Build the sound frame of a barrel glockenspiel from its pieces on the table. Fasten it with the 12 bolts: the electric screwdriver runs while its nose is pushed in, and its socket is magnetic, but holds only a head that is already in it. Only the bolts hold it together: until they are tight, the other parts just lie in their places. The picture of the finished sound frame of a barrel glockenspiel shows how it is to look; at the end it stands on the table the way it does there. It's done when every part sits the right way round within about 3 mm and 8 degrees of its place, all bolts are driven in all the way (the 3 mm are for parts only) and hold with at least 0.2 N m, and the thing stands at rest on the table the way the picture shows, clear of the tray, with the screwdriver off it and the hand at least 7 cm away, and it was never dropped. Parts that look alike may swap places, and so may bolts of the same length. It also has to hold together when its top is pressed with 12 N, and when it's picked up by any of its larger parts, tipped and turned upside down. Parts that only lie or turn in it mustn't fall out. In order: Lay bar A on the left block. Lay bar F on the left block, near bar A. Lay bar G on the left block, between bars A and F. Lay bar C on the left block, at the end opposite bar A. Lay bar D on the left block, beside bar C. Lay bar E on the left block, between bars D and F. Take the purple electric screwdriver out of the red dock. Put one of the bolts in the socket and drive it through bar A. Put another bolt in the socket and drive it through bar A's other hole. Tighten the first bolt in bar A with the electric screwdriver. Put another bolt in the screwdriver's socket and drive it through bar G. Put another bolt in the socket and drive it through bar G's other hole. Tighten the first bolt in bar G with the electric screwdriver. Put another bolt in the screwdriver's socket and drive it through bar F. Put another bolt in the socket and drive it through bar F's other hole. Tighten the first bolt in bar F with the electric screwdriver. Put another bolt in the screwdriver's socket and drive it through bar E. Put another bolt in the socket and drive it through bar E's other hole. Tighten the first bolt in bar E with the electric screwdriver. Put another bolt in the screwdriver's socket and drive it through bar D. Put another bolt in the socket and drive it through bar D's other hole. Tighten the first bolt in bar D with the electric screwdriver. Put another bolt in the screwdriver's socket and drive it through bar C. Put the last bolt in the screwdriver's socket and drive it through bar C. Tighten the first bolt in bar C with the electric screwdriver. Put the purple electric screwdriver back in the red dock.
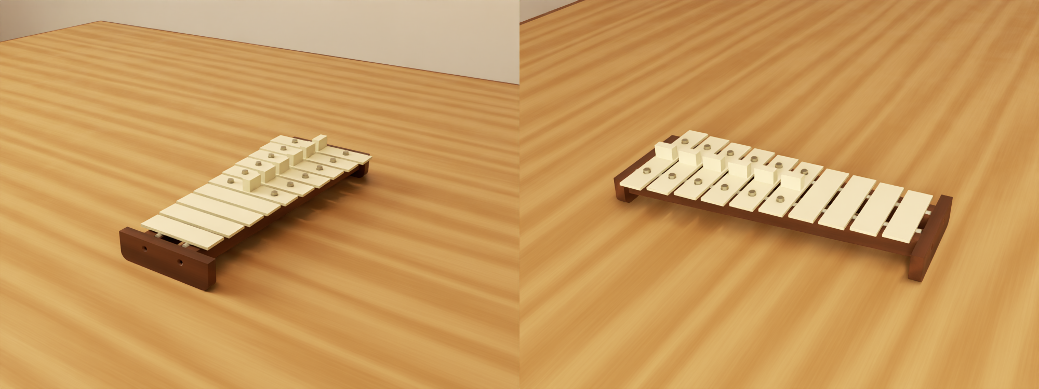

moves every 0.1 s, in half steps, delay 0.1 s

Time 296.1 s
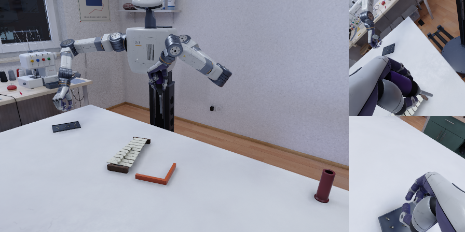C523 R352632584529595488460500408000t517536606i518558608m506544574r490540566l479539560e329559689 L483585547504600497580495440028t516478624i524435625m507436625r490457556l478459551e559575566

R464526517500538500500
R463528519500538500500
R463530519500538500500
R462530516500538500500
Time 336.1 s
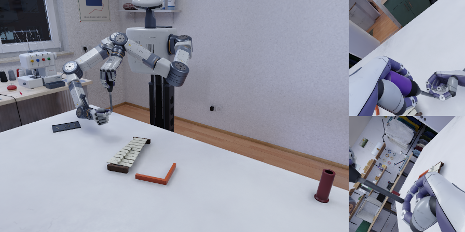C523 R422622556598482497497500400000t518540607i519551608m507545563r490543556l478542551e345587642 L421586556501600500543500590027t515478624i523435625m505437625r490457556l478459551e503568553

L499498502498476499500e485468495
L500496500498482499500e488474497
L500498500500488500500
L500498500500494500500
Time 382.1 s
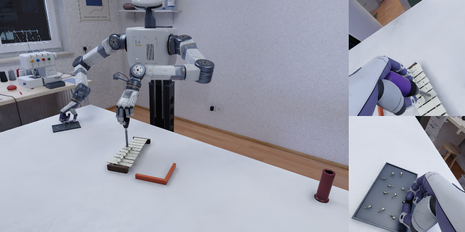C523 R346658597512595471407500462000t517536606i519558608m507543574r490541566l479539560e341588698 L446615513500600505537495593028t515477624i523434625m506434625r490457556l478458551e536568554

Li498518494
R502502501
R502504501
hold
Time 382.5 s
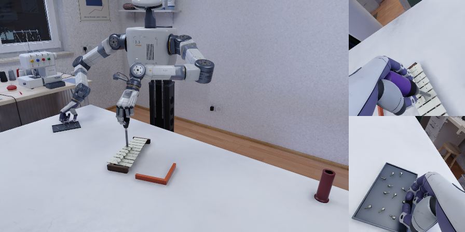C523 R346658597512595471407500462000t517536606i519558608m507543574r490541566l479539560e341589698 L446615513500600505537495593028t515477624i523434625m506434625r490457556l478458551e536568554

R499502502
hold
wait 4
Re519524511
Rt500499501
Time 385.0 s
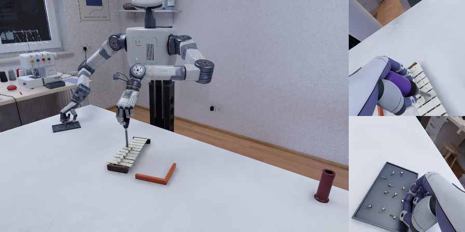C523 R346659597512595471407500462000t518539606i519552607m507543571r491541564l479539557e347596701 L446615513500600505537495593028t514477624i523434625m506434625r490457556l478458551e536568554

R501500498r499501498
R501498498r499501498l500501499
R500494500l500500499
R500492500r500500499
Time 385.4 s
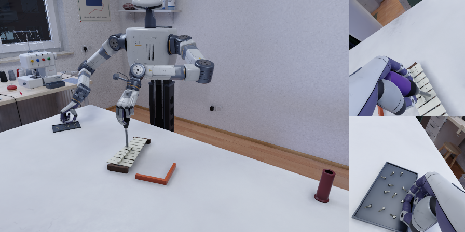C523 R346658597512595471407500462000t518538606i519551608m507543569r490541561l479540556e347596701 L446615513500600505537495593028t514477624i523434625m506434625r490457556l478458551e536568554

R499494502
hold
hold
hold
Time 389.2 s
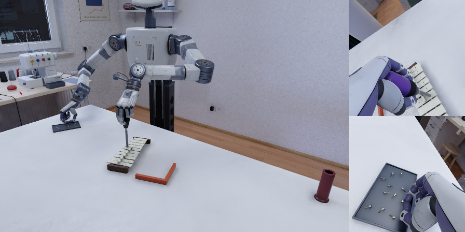C523 R346658597512595471407500462000t518539606i519552608m507545563r490543556l478542551e347596701 L446615513500600505537495593028t514477624i523434625m506434625r490457556l478458551e536568554

R500506500
R500506500
hold
hold
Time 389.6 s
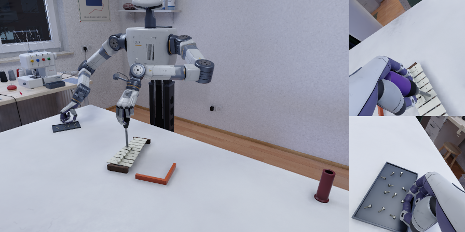C523 R346659597512595471407500462000t518539606i519552608m507545563r490543556l478542551e348596701 L446615513500600505537495593028t514477624i523434625m506434625r490457556l478458551e536568554

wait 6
Rt501504498i501496497
Rt500501499i500499499
Rt500499500i500501500
Rt500496500i500503500
Rt500494501i499505500
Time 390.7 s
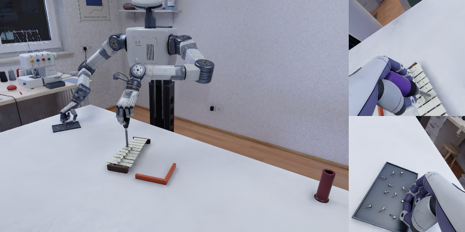C523 R346659597512595471407500462000t518539606i519552607m507545563r490543556l478542551e348596701 L446615513500600505537495593028t514477624i523434625m506434625r490457556l478458551e536568554

hold
hold
Rt500498500
hold
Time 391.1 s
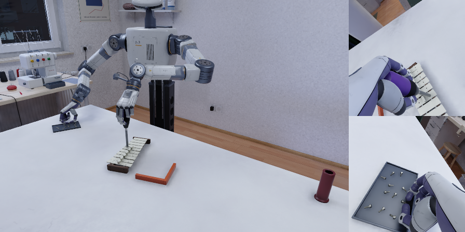C523 R346659597512595471407500462003t518533606i519557607m507545563r490543556l478542551e347596701 L446615513500600505537495593028t514477624i523434625m506434625r490457556l478458551e536568554

Rt500498500
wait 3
Rt500500501
hold
hold
R500502500
Rt499500500
hold
R499498502m499499511r500497510l501497508
R498488505t500503499i500498499r500497509
R495478511t501506498i501495498m500499506r500499505l501498504
R495476515t501508496i501493496m500500497r500501498l500501498
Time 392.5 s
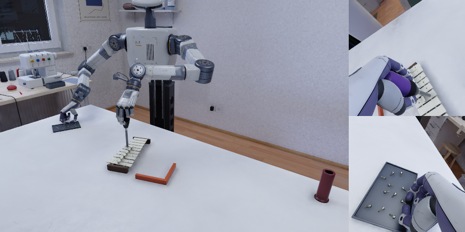C523 R346657598512595471407500462001t517534606i519556607m506543572r490540564l479539558e346594702 L446615513500600505537495593028t514477624i523434625m506434625r490457556l478458551e536568554

R497482516t501506497i501495497m500500497r500500497l501501497
R498494510t500498502i499505502m500500502r500500502l500500502
R500502504m500499504r500499503l500499504
Rr500500502
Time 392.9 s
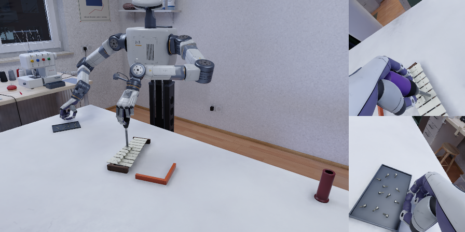C523 R345654600512595471407500462000t518539604i519554606m506543571r490540563l479539557e345591704 L446615513500600505537495593028t514477624i523434625m506434625r490457556l478458551e536568554

R499502502m500500502r500500502
hold
hold
Rm500501501
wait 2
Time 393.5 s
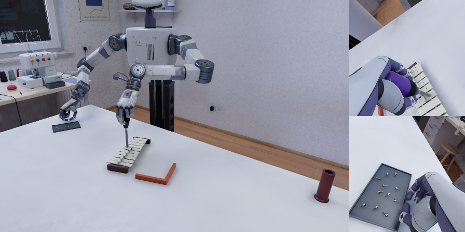C523 R345655600512595471407500462000t518536606i518558608m507544574r490540566l479539560e345591704 L446615513500600505537495593028t514477624i523434625m506434625r490457556l478458551e536568554

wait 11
Lm500516494
hold
hold
hold
hold
hold
Lt503466487m499516493
hold
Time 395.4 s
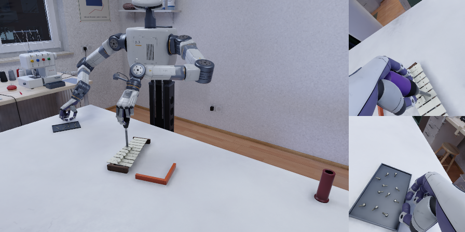C523 R345655600512595471407500462000t518536606i518558608m507544574r490540566l479539560e345591704 L446615513500600505537495593028t514477624i523434625m507434626r490457556l478458551e536568554

hold
hold
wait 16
R502500496
R503500493
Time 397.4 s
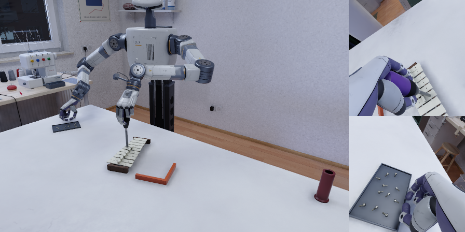C523 R345655600512595471407500462000t518536606i518558608m507544574r490540566l479539560e345592704 L446615513500600505537495593028t514477624i523434625m506434626r490457556l478458551e536568554

R507502490
R508506486t500499500i500501500
R506508485
R505512489
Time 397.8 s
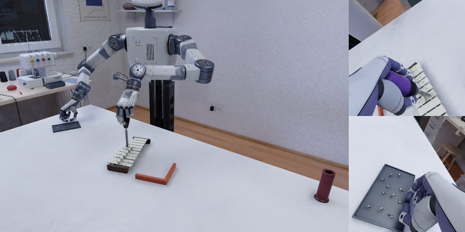C523 R346656597512595471407500462001t518536606i518559608m506544574r490540566l479539560e347595702 L446615513500600505537495593028t514477624i523434625m506434626r490457556l478458551e536568554

R502512495
R501510498
R501508498
R500508500
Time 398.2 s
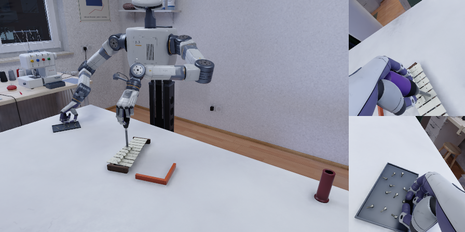C523 R347658596512595471407500462001t518535606i518559608m506544574r490540566l479539560e348597701 L446615513500600505537495593028t514477624i523434625m506434626r490457556l478458551e536568554

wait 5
Rt499500501
hold
Ri500500501
hold
R500502500
hold
Ri500500499
hold
hold
Ri500499501
Rt500504500i500496500
Ri500496500 Li498517494
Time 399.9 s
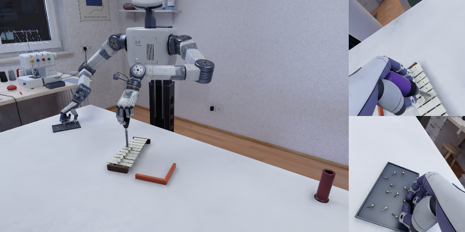C523 R347659596512595471407500462000t518536606i519558608m506544574r490540566l479539560e348597701 L446615513500600505537495593028t514477624i523434625m506434626r490457556l478458551e536568554

Ri501495500
Rt500503500i501495500
Ri500501500
Rt499503500i499502500
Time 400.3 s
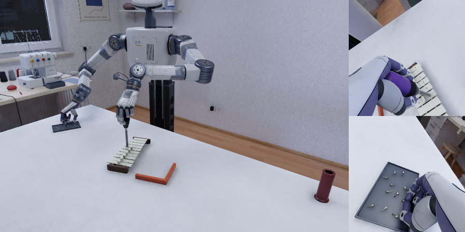C523 R347659596512595471407500462000t518540606i519553608m507544574r490540566l479539560e348597701 L446615513500600505537495593028t514477624i524434625m506434626r490457556l478458551e536568554

Rt500500499i500498499m500500499r500500499l500500499
Rt500500499m500500497r500500497l500500498
Rl501500497
Rm500500497r500500497e546544516
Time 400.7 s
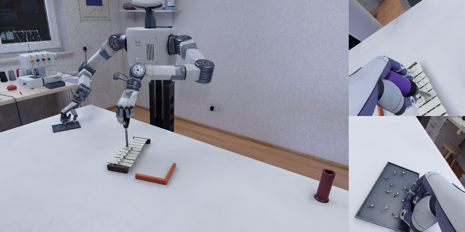C523 R347659596512595471407500462000t518540606i519553608m507544572r490540564l478539558e348597701 L446615513500600505537495593028t514477624i524434625m506434626r490457556l478458551e536568554

Rm500500497r500501498l501501498
Rr500501498
Rm500500498l500501499
R498498499l500500499
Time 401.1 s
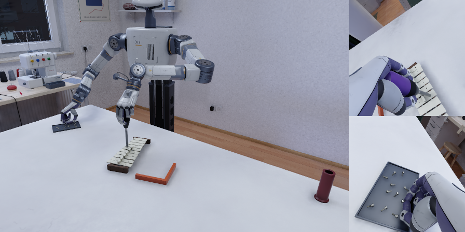C523 R347659596512595471407500462000t518539606i519552608m507544569r490541562l479540556e354603703 L446615513500600505537495593028t514477624i524434625m506434626r490457556l478458551e536568554

R500496500
R500494500l500500499
R500492500
R500494500
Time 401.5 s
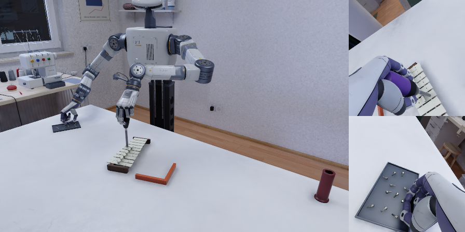C523 R347658596512595471407500462000t518539606i519552608m507544569r490541561l479540555e354602703 L446615513500600505537495593028t514477624i524434625m506434626r490457556l478458551e536568554

R500496500
hold
hold
Lt504466487
hold
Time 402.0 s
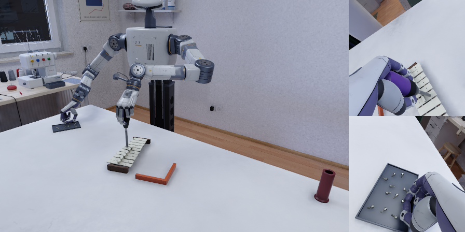C523 R347657596512595471407500462000t518539606i519552608m507544569r490541561l479540555e353602703 L446615513500600505537495593028t514477624i524434625m506434626r490457556l478458551e536568554

Rt500502499i500498499
Rt501505498i501496498m500500499r500501499
Rt501506497i501495497m500500497r500500497l500501498
hold
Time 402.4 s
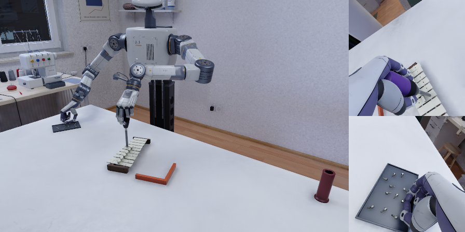C523 R347657596512595471407500462000t518540606i519552608m507544568r490542561l479540555e353602703 L446615513500600505537495593028t515477624i524434625m506434626r490457556l478458551e536568554

Rm500500497r499501497l500501498
Rm500500497l500501498
Rr500501498
Rm500501498r500501498 Lt503466487
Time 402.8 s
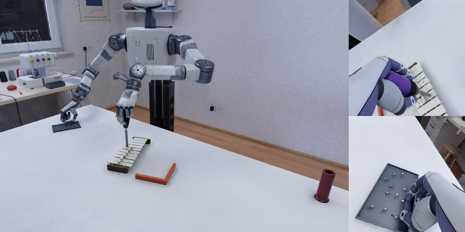C523 R347657596512595471407500462000t518540606i519552608m507544564r490542557l478542552e353602703 L446615513500600505537495593028t515477624i524434625m506434626r490457556l478458551e536568554

Rl500500499
hold
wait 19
R502490501500498500500t501511494i502490494m500500501r500500501l501500501 L499492502
R504478500500494500500t503517489i504485489 L498486504
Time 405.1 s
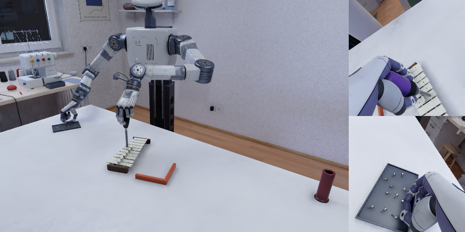C523 R347657596512595471408500462000t518540606i519552608m507545563r490543556l478542551e353602703 L446614513500600505537495593028t515477624i524434625m506434626r490457556l478458551e536568554

R509466495500486500500t503518488i504483488 L495480507498504499500
R514462489500478500500t503519487i504483487 L493478510498510499500
R521462483500470500500m500500499r500500499l500500499 L492474514500514500500
R526464481500466500500 L492472518500516500500
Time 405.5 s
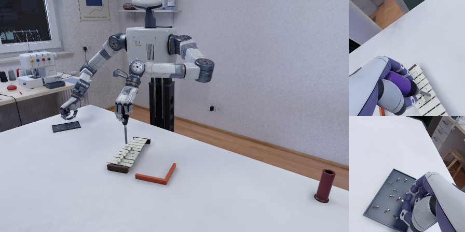C523 R350649594516595473415500448000t518540606i519552608m507545563r490543557l479542552e348597703 L444610515500600504542496590028t515477624i524434625m506434626r490457556l478458551e536566554

R531464479501464498500 L489470521500518500500
R536468477501462498500 L488470523500518500500
R541470472498462499500 L485472524500518500500
R543472471498464499500 L484474526500518500500
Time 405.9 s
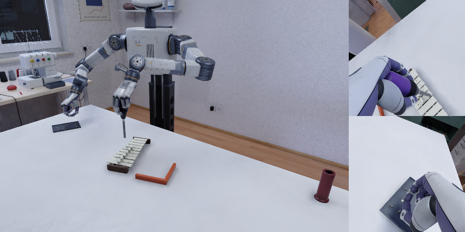C523 R358642589523595479432500427000t518540606i519552608m507545563r490543556l478542551e343591699 L442604519501600504554496584028t515477624i524434625m506434626r490457556l478458551e536564553

R543472471497466497500 L486472527500518500500
R543476473493468490500 L485470529500518500500
R540482474491468485500 L483470530500518500500e495482496
R537486475489472480500 L482470531500518500500
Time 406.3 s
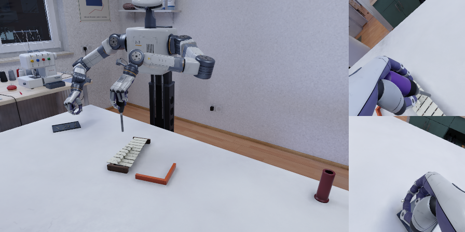C523 R368637583533593482452500412000t518540606i519552608m507545563r490543556l478542551e341589694 L438599525502600504565496576028t515477624i524434625m506434626r490457556l478458551e536561553

R535486474489474475500 L482472531500518500500
R537486475490476474500 L483474530502518501500
R535486474490476474500 L483474530502516501500
R535488474490476474500 L483474530500516500500
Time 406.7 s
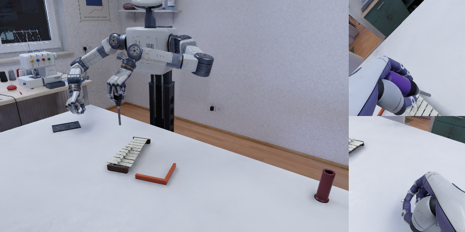C523 R376634578553583484469501405000t518540606i519552608m507545563r490543556l478542551e339589690 L434593532502600504574496567028t515477624i524434625m506434626r490457556l478458551e534559552

R535486474492478473500 L482474531500518500500
R535488474493480471500 L482474531500518500500
R538490473494480469500 L483474530500518500500
R541490472494480469500 L483476530500518500500
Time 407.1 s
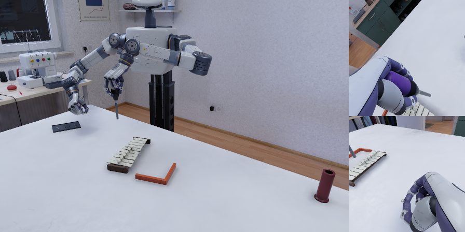C523 R385631572571569489485500401000t518540606i519552608m507545563r490543556l478542551e341594683 L431588538502600503583496556028t515477624i524434625m506434626r490457556l478458551e531557551

R542490475497482468500 L483478530500518500500
R542490475497484468500 L483478528500516500500
R544490475497490466500 L485478529500516500500
R547490477498496464500 L485480530500518500500
